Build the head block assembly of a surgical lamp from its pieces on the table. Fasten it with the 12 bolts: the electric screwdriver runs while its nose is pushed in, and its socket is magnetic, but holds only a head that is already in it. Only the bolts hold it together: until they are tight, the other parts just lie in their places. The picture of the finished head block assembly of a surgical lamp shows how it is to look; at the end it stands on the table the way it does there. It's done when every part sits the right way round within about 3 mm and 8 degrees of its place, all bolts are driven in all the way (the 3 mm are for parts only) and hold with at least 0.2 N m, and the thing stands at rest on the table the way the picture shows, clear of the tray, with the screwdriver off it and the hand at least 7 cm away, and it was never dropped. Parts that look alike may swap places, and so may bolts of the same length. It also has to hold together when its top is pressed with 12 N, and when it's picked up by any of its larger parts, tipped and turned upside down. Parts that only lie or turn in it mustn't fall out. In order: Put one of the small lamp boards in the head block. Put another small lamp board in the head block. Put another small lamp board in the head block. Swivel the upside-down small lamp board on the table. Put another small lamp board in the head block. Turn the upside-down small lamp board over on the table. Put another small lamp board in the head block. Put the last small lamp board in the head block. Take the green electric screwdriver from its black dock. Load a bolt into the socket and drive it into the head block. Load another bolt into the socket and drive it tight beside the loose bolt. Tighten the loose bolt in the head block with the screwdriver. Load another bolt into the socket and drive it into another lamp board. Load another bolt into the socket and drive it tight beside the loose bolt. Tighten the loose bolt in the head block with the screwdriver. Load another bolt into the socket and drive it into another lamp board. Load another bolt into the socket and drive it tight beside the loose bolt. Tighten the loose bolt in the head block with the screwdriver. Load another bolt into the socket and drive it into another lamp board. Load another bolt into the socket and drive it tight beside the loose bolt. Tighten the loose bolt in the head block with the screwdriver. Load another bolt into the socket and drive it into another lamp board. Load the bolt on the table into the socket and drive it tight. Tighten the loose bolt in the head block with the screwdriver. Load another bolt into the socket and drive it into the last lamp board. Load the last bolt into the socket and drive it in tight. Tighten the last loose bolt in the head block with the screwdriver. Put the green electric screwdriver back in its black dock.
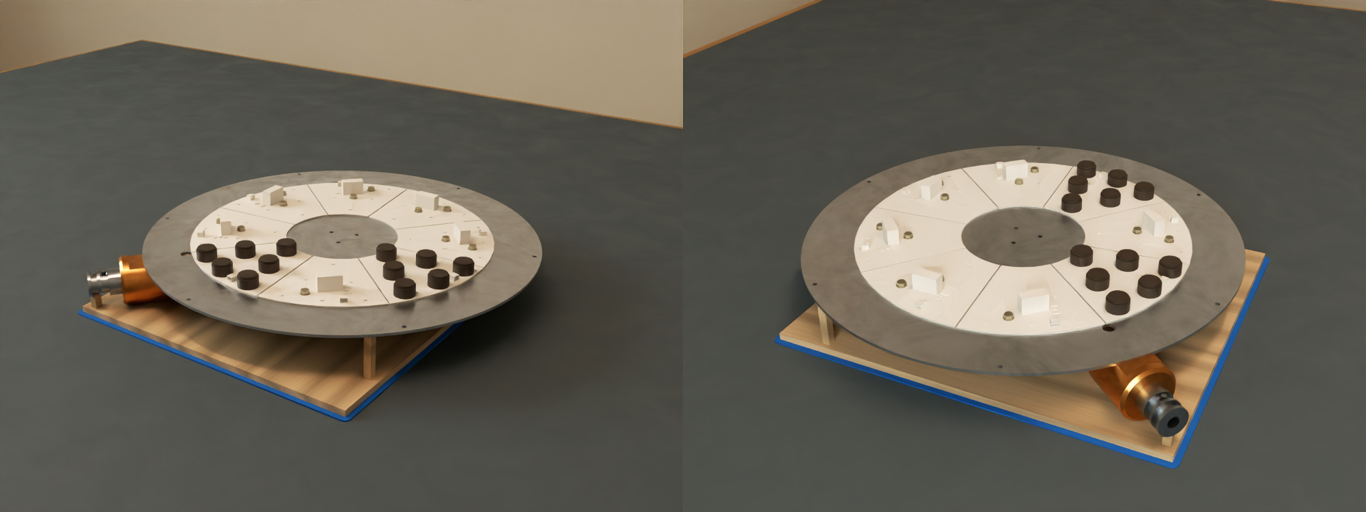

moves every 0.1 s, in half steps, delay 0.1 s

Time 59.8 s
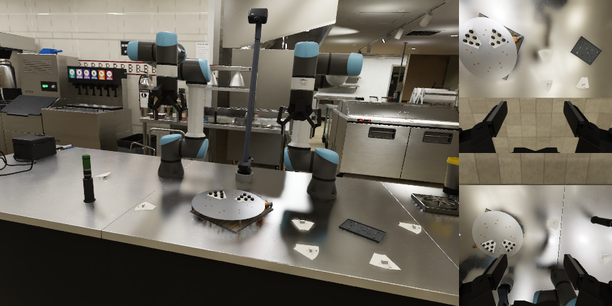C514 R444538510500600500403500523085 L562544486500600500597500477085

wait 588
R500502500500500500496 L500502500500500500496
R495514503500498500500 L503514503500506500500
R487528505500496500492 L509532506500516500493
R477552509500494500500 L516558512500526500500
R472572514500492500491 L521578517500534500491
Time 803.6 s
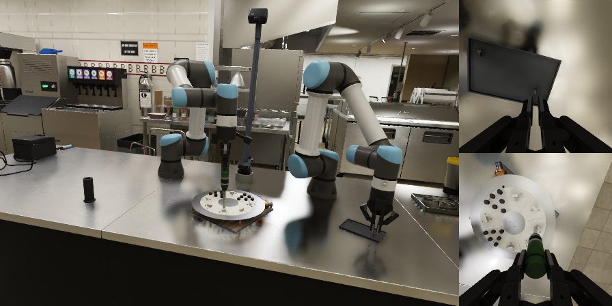C514 R501579502501600499499499400030 L642625479499600497587500451008

hold
hold
hold
hold
hold
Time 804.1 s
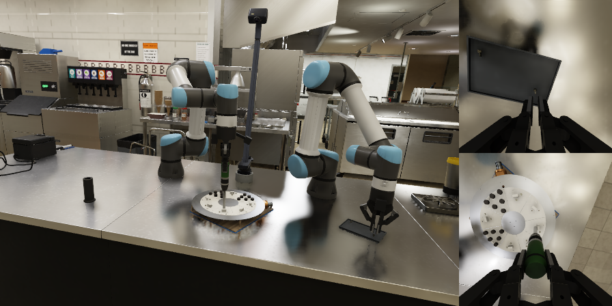C514 R501579502501600499499499400030 L642625479499600497587500451008

R498508500
hold
hold
R500508502
hold
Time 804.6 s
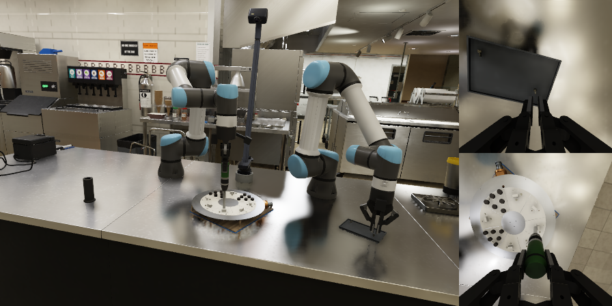C514 R501579502501600499499499400030 L642625479499600497587500451008

hold
hold
hold
hold
hold
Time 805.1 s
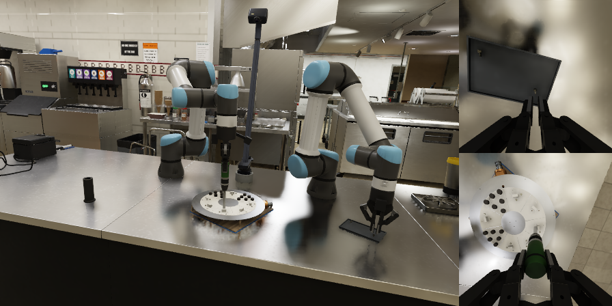C514 R501579502501600499499499400030 L642625479499600497587500451008

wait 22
R498498500 L498506500500498500500
R498480500 L498514498500496500500
R512460503 L500520498500496500500
R535438510 L500518500
R557436519 L500514500500498500500
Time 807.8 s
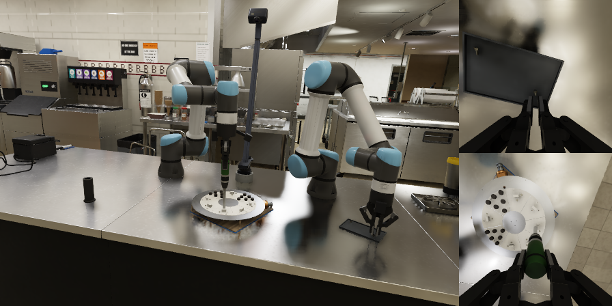C514 R502575502501600499499499400030 L642627479499600497589500453008

R578448527 L500510500
R591462532502500500500 L500508500
R595468535
R597468536
R595466535500500500500
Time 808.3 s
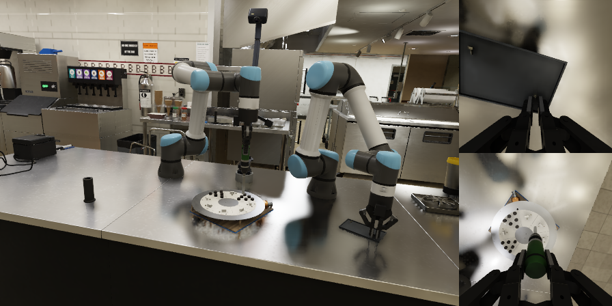C514 R525561511500600499499499400030 L642629479499600497589500454008

R592468537
R594466537
R593468535
R592468530
R590470528502500500500
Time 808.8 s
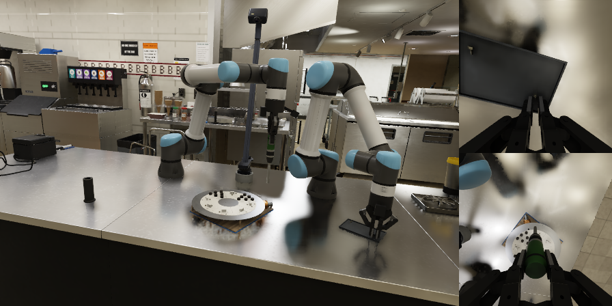C514 R550552520499600499499499400030 L642629479499600497589500454008

R589474524
R579486513
R559498501
R539504492
R524504491
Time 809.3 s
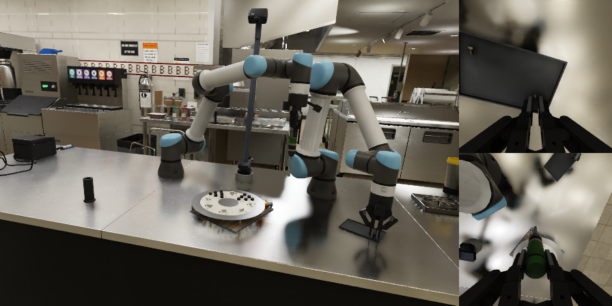C514 R569548525498600499499499400030 L642629479499600497589500454008

R513502495
hold
hold
hold
hold
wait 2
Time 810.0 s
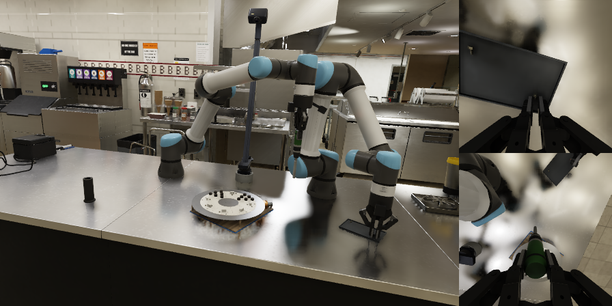C514 R573549523499600500499500400030 L642629479499600497589500454008

hold
hold
hold
hold
hold
L498502500500500500495
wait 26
L500500500
L500486500
L500468502500498502500
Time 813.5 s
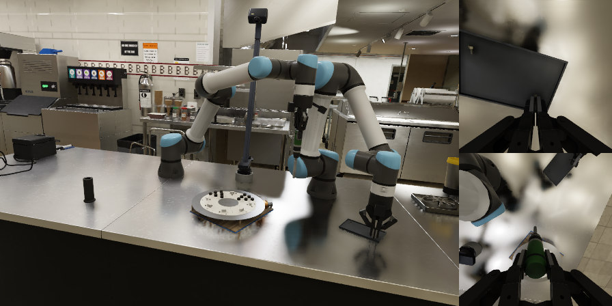C514 R573549523499600500499500400030 L642630479499600497589500454002

L488446510502490509500
L471434520507476516500
L451446534516460528500
L434466547524446538500
L425476553532440542500
